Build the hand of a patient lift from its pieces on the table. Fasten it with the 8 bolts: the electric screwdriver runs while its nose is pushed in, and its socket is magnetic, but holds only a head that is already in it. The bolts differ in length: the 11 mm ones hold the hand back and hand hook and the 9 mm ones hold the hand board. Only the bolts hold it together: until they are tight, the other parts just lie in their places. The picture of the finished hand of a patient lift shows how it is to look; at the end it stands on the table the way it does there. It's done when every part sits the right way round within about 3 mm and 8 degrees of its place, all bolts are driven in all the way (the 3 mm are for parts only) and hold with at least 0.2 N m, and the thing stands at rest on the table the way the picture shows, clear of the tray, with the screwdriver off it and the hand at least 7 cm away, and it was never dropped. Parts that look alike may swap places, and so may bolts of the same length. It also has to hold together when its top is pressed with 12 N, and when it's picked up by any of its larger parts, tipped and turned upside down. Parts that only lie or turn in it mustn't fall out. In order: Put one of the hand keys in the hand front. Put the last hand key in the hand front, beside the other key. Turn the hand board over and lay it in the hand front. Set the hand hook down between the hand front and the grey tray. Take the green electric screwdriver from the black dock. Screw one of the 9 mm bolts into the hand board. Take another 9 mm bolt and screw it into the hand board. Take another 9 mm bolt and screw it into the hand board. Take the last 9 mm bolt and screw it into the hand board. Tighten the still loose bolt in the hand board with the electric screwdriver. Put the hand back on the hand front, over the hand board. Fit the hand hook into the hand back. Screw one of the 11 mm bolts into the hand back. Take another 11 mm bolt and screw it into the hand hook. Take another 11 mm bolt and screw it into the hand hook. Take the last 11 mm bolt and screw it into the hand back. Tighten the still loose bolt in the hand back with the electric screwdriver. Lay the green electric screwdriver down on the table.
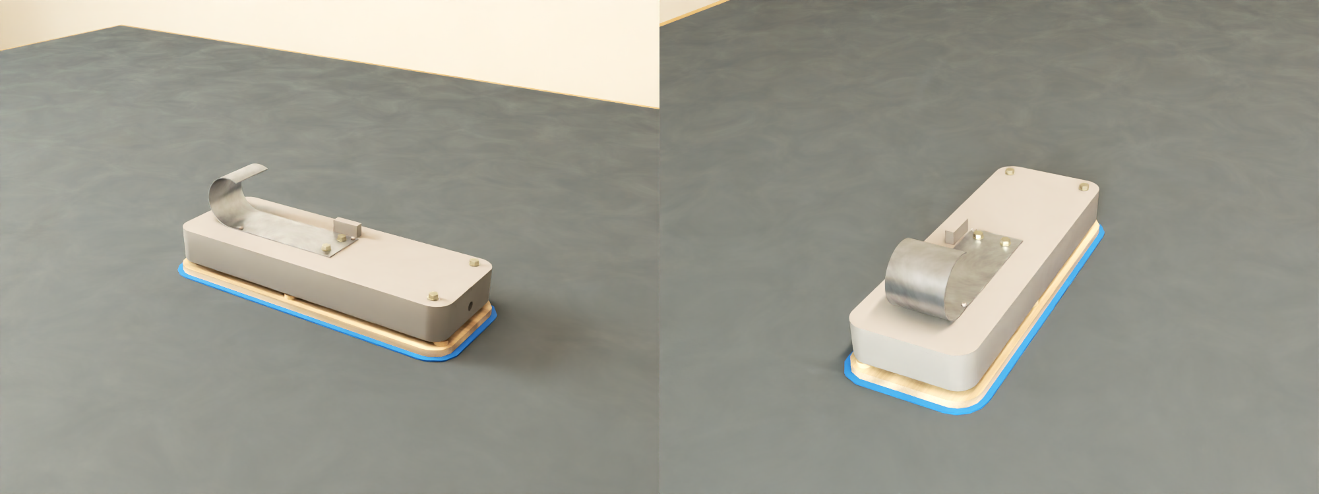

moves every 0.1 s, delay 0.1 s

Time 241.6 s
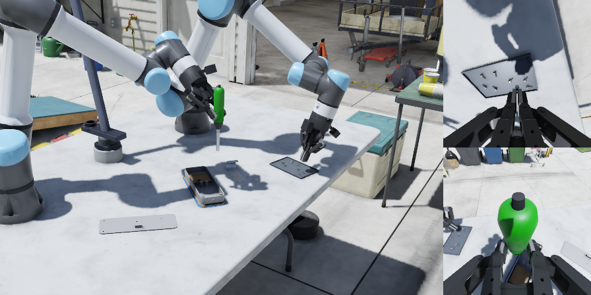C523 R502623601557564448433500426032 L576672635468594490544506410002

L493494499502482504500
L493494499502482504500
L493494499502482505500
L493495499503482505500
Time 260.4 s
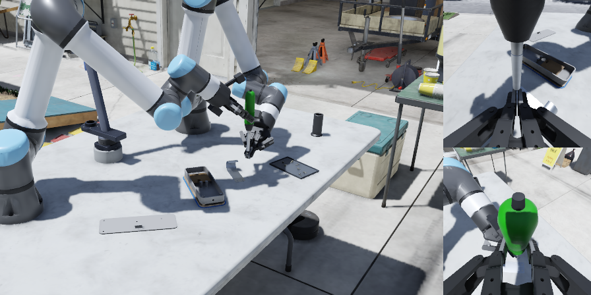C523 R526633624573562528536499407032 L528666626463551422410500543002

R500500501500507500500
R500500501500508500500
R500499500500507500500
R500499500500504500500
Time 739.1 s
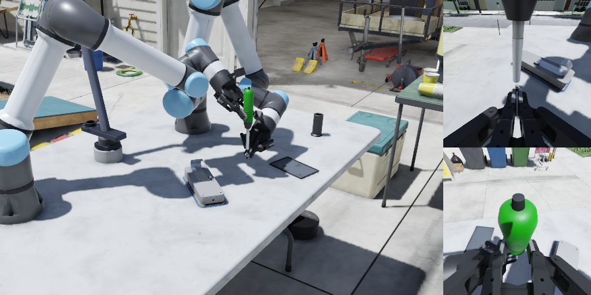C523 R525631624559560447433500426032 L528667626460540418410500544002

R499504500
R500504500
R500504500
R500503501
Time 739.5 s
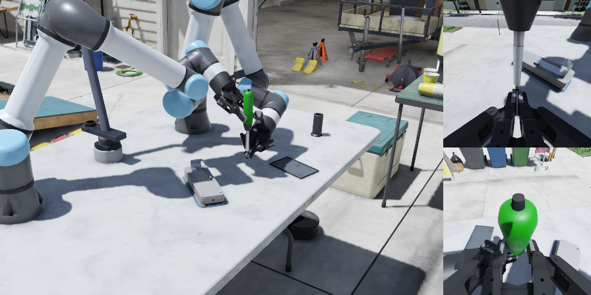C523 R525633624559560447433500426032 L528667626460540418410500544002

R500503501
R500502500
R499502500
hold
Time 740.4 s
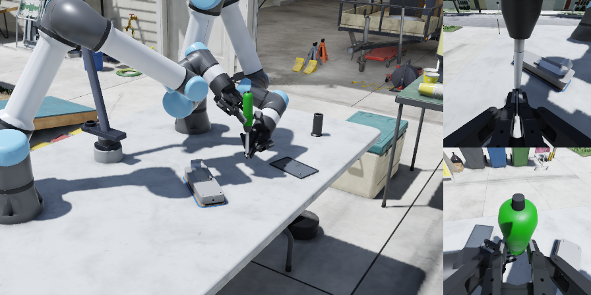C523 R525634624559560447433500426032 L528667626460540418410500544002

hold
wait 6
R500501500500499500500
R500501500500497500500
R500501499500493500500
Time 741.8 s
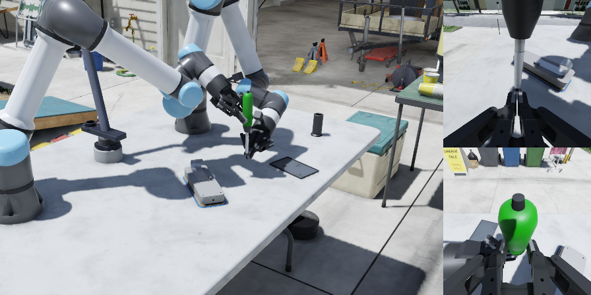C523 R525634624568560458447499415032 L528667626460540418410500544002

R500501499500482500500
R500501499500482500500
R500501499500482501500
R500501499500482501500
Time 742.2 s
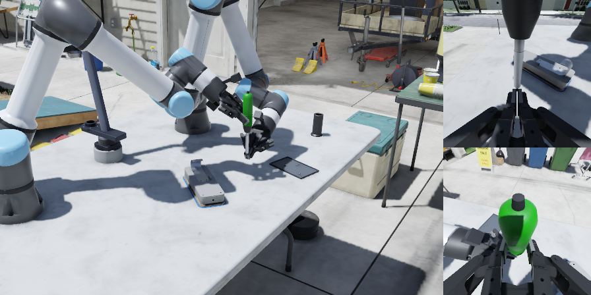C523 R525634624577560477472499404032 L528667626460540418410500544002

R500501499500482500500
R500501498500482500500
R500501499500482500500
R501501499500482500500
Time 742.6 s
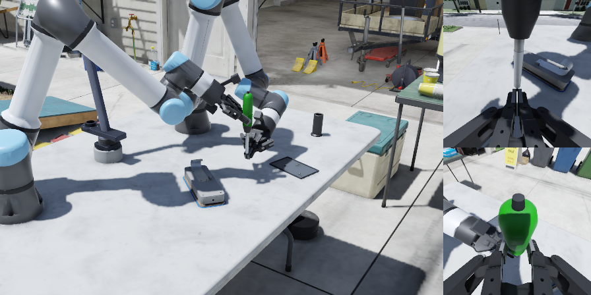C523 R525634623580560499499499400032 L528667626460540418410500544002

R501500499500482500500
R501499499500482500500
R500500499500483500500
R500500499500487500500
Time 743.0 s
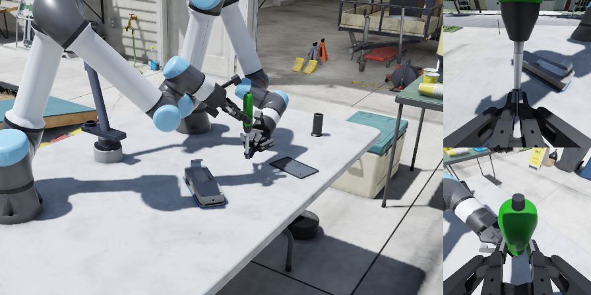C523 R525634623577561520526499403032 L528667626460540418410500544002

R500500499499491500500
hold
R500500499500502500500
R500500499500506500500
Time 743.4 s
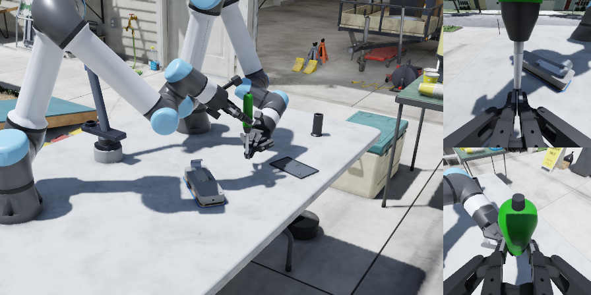C523 R525634623574561528536499407032 L528667626460540418410500544002

R500500500499508500500
R500500500499507500500
R500500500499506500500
R500499500
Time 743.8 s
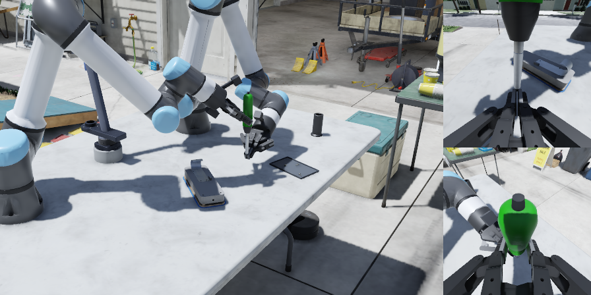C523 R525634623577561520526499403032 L528667626460540418410500544002

R500499500
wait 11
R500499500
R500498500
hold
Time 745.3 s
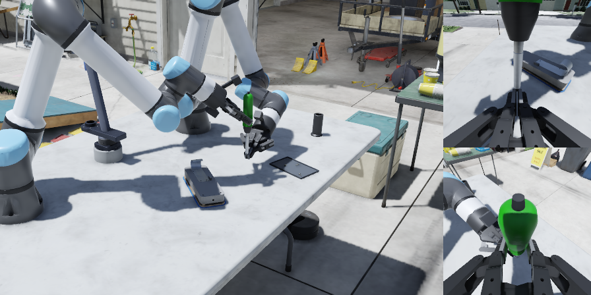C523 R525634623577561519524499403032 L528667626460540418410500544002

R500498500
hold
hold
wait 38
L500501500500500500514
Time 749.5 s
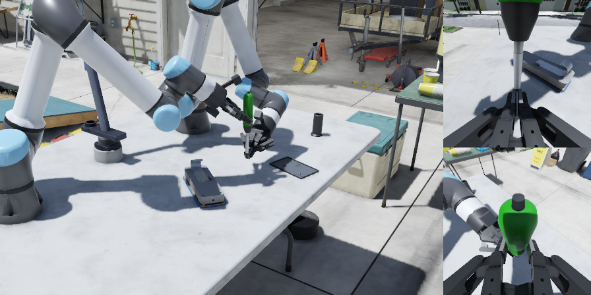C523 R525634623577561519524499403032 L528667626460540417410500544002

L500501500500500500506
R499500500
hold
hold
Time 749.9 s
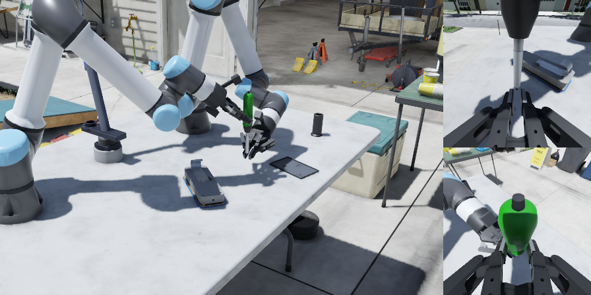C523 R525634623577561518524498403032 L528667626460540417410500544012

R499497498
R497494496
R493493490501501500500 L501498503
R489493483 L504497507501500500500
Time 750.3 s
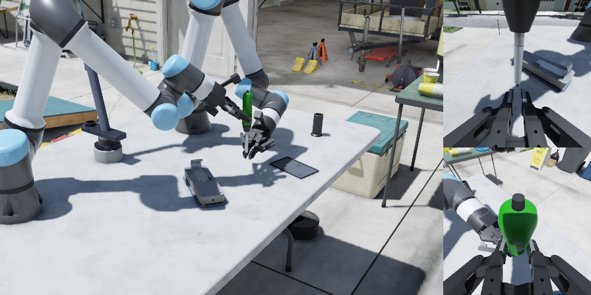C523 R524632622577561518524499403032 L528667626460540417410499544012

R483494475500501500500 L509495511503500499500
R479496470499502500500 L514494514505502497500
R476498465500502500500 L519495516509503495500
R474500463500502501500 L524497517512504494500
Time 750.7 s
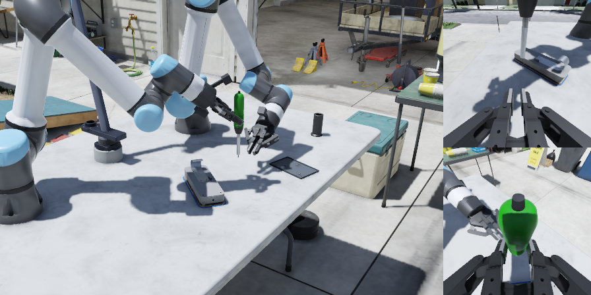C523 R516631610578560517522499402032 L533665632460545420411500545012

R473501461500503501500 L527499515515504493500
R474501461 L527502513516504492518
R474501462500503500500 L527505513517503491500
R474503463 L527507513517502491500
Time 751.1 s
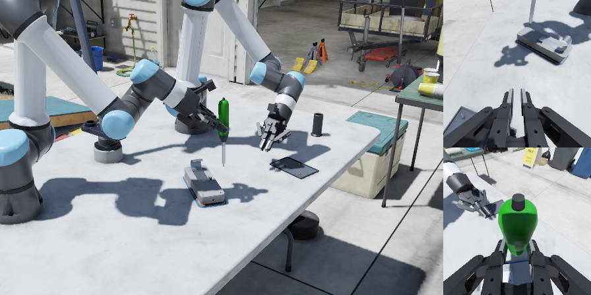C523 R504631593578560514519499402032 L544665639462565434413499550023

R475507465499503501500 L527509512517502490500
R478512468499503501500 L526511512517501490500
R482516474 L524513512516500490500
R487519480500501500500 L523515510515499490500
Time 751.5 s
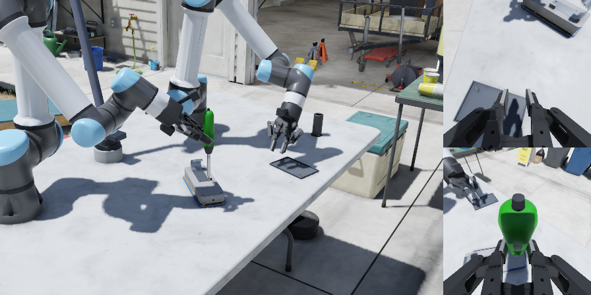C523 R494635578579561511515499401032 L555669644470583453414498551030

R492518487500502500500 L520516508513499491500
R496516494 L516515506510499492500
R498511497 L511514504507499494500
R500506499 L506511502504500497500
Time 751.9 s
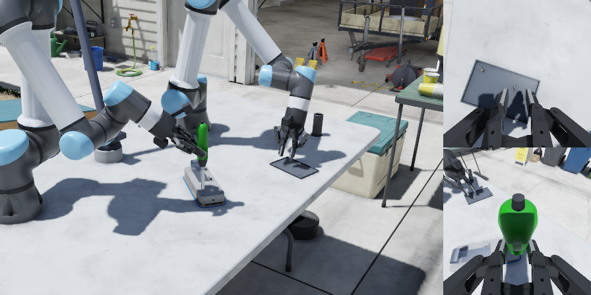C523 R491643573579561509513499401032 L563676648481593468413499550030

L502506501502500499500
R500501500 L500502500
hold
hold
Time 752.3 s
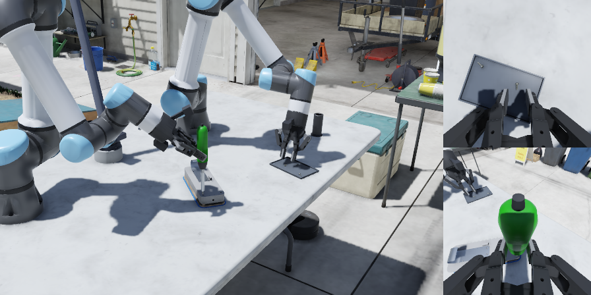C523 R491644573579561509513499401032 L564678648482594470413499550030

hold
hold
hold
hold
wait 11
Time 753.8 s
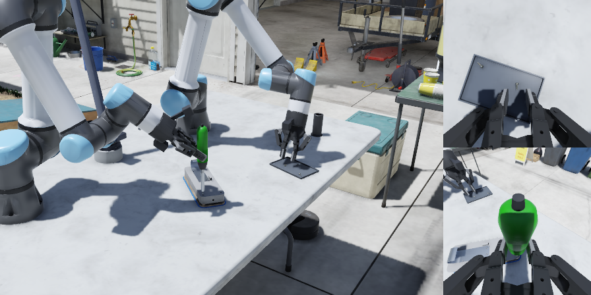C523 R491644573579561510513499401032 L564678648482594470413499550030

hold
hold
hold
hold
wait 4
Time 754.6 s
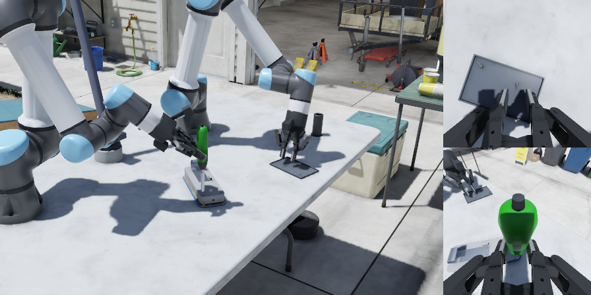C523 R491644573579561510513499401032 L564678648482594470413499550030

hold
hold
hold
hold
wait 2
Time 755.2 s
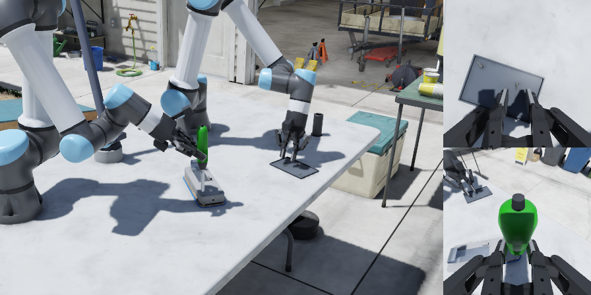C523 R491644573579561510513499401032 L564678648482594470413499550030

hold
hold
hold
hold
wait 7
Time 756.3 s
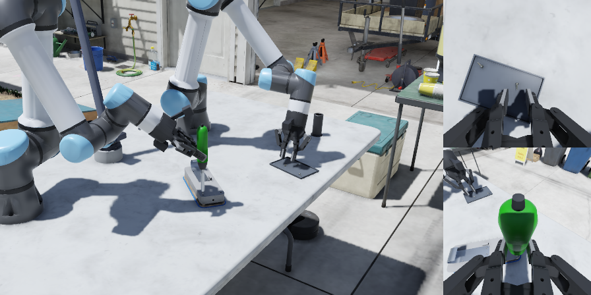C523 R491644573579561509513499401032 L564678648482594470413499550030

hold
hold
hold
hold
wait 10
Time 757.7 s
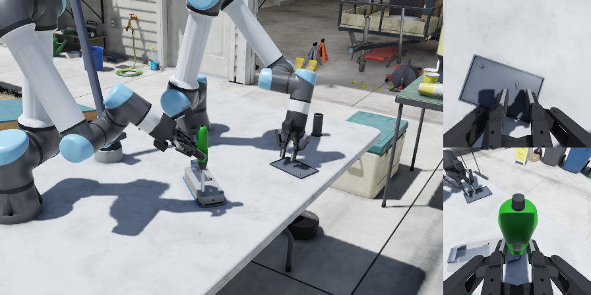C523 R491644573579561509513499401032 L564678648482594470413499550030

hold
hold
hold
hold
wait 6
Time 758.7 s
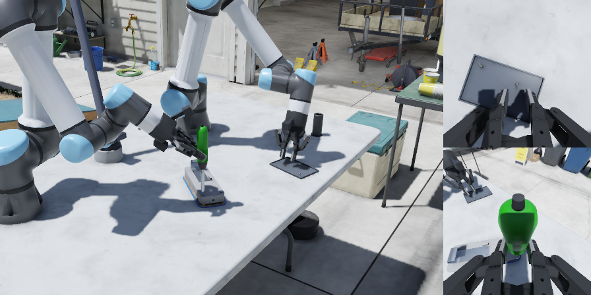C523 R491644573579561509513499401032 L564678648482594470413499550030

hold
hold
hold
hold
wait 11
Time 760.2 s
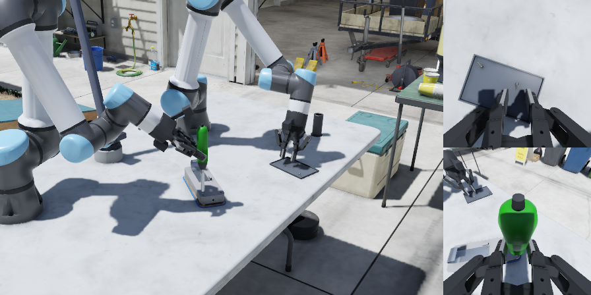C523 R491644573579561509513499401032 L564678648482594470413499550030

hold
hold
hold
hold
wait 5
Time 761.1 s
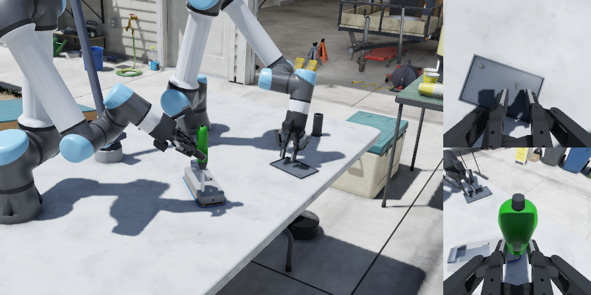C523 R491644573579561510513499401032 L564678648482594470413499550030

hold
hold
hold
hold
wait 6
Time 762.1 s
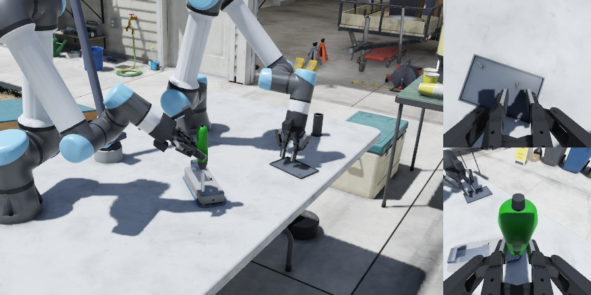C523 R491644573579561510513499401032 L564678648482594470413499550030

hold
hold
hold
hold
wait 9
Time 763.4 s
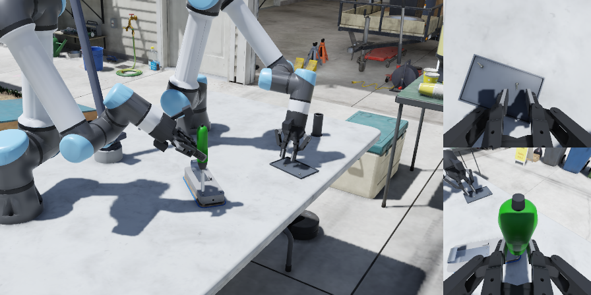C523 R491644573579561510513499401032 L564678648482594470413499550030

hold
hold
hold
hold
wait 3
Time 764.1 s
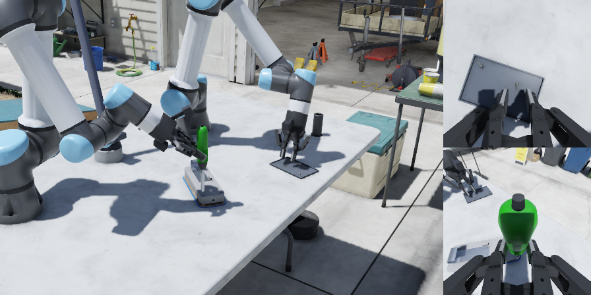C523 R491644573579561509513499401032 L564678648482594470413499550030

hold
hold
hold
hold
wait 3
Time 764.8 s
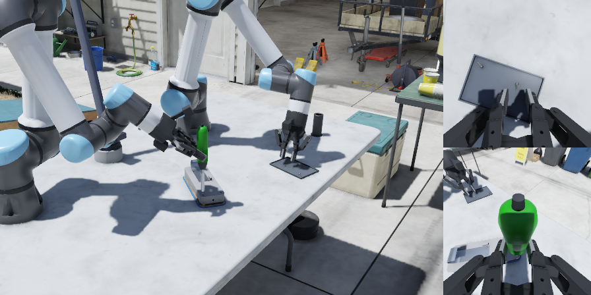C523 R491644573579561510513499401032 L564678648482594470413499550030

hold
hold
hold
hold
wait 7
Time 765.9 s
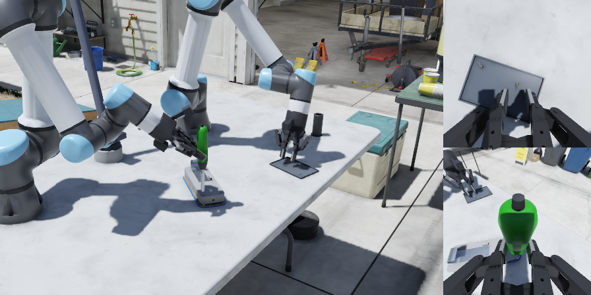C523 R491644573579561510513499401032 L564678648482594470413499550030

hold
hold
hold
hold
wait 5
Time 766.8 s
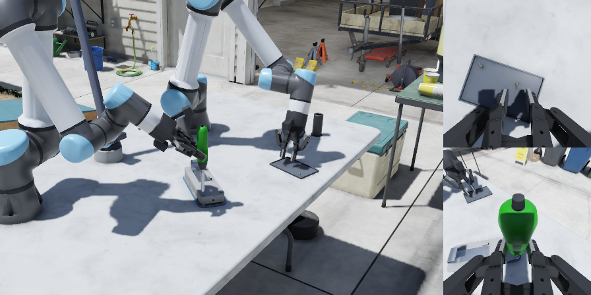C523 R491644573579561509513499401032 L564678648482594470413499550030

hold
hold
hold
hold
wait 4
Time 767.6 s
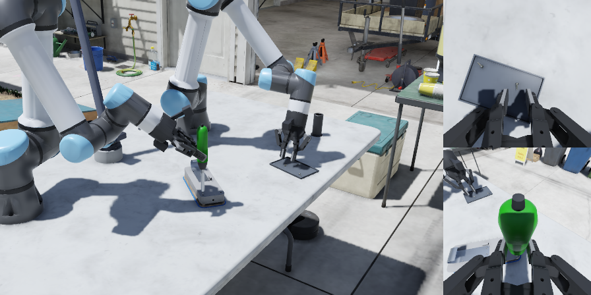C523 R491644573579561509513499401032 L564678648482594470413499550030

hold
hold
hold
hold
hold
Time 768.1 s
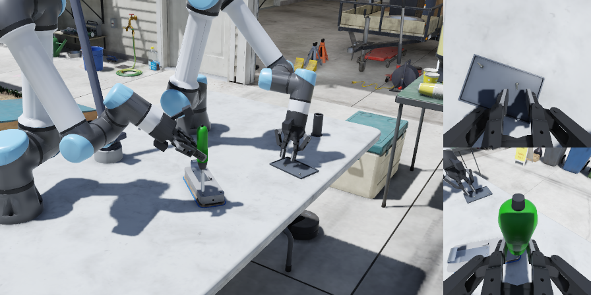C523 R491644573579561510513499401032 L564678648482594470413499550030

hold
hold
hold
hold
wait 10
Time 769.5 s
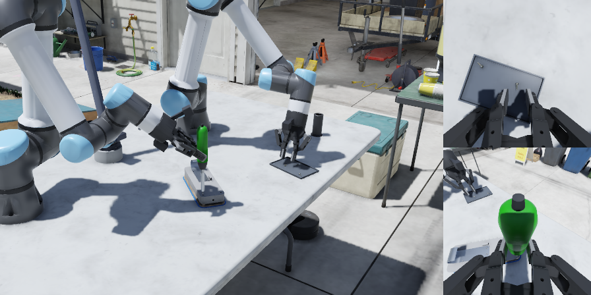C523 R491644573579561510513499401032 L564678648482594470413499550030

hold
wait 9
R501500501
R501501502
R501502502
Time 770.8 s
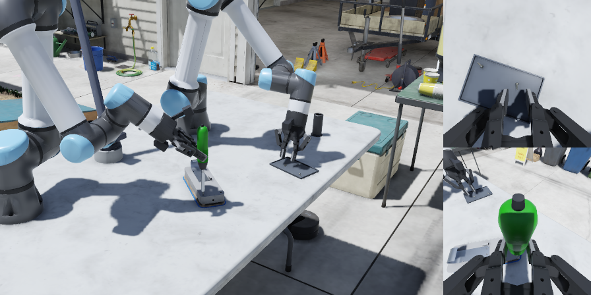C523 R491644574579561509513499401032 L564678648482594470413499550030

R500503501
R500503500
R500502500
R500502500
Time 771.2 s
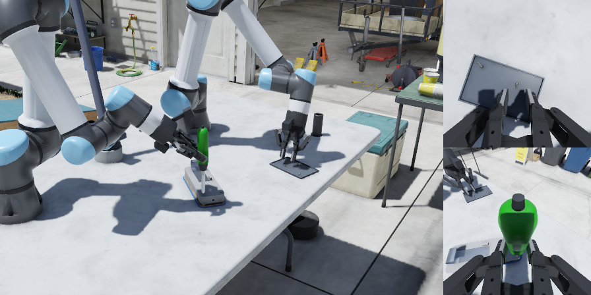C523 R491645574579561509513499401032 L564678648482594470413499550030

R500502500
R500502500
R499502500
hold
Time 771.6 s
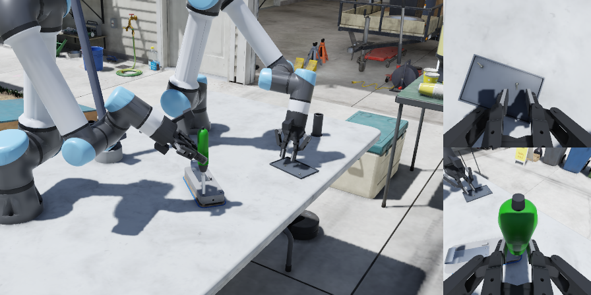C523 R491646574579561509513498401032 L564678648482594470413499550030

hold
hold
R500501500
hold
R500502500
hold
R500501500
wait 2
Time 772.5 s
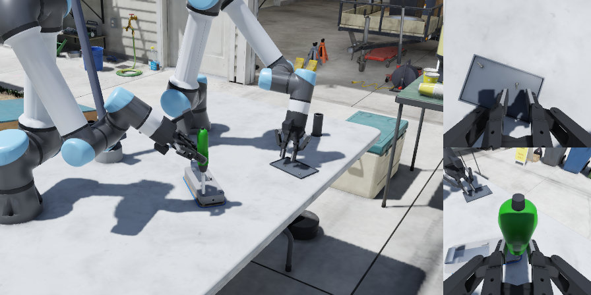C523 R491646574579561510513499401032 L564678648482594470413499550030

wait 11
R500501499
hold
R500501499
hold
hold
hold
R500501501
hold
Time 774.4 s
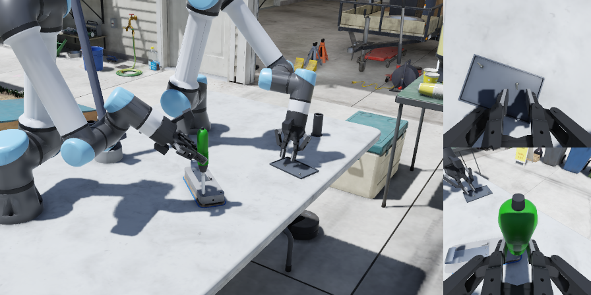C523 R491646574579561510513499401032 L564678648482594470413499550030

R499500501
hold
R499500499
hold
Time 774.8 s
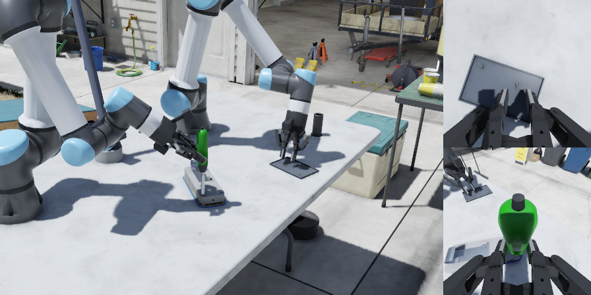C523 R491646574579561509513498401032 L564678648482594470413499550030

R499501498
R500501498
R501501498
R502501499
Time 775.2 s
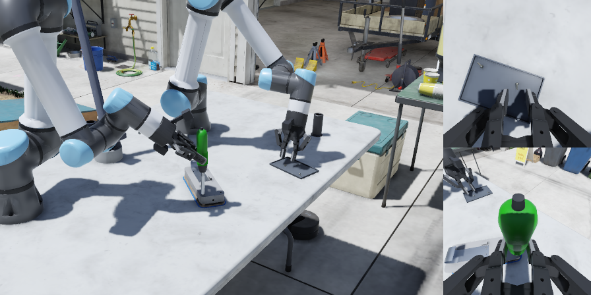C523 R491646573579560510513499401032 L564678648482594470413499550030

R502500500
R502500502
hold
R501501501
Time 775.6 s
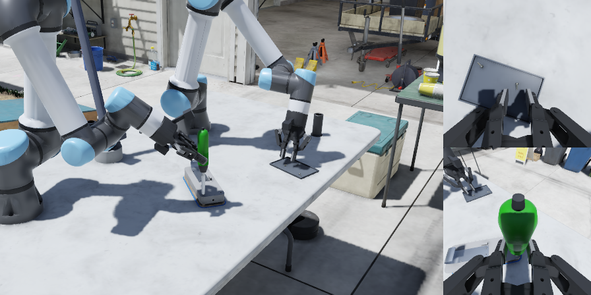C523 R492646574578561510513499401032 L564678648482594470413499550030

hold
R501500500
hold
hold
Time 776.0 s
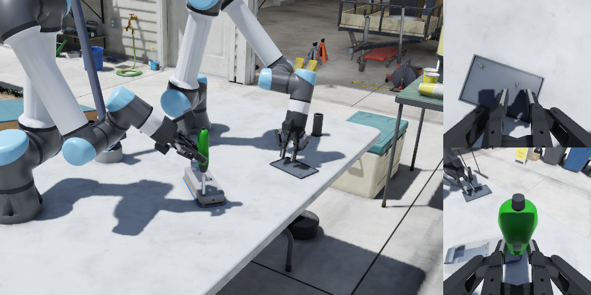C523 R492646574578562509513499401032 L564678648482594470413499550030

hold
hold
hold
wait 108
L500500500501500499479
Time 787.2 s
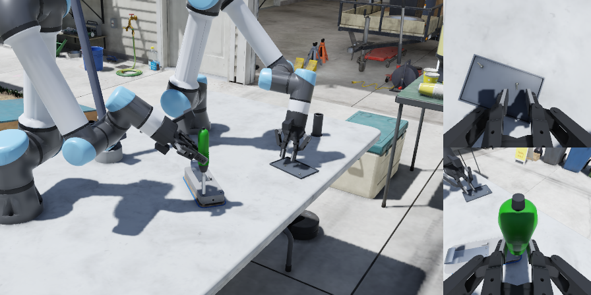C523 R492646574578561510513499401032 L564678648482594470413499550030

R500500501 L500500500503500498500
L500501500505500497500
R499500500 L500501499507501495500
L500501499510501494500
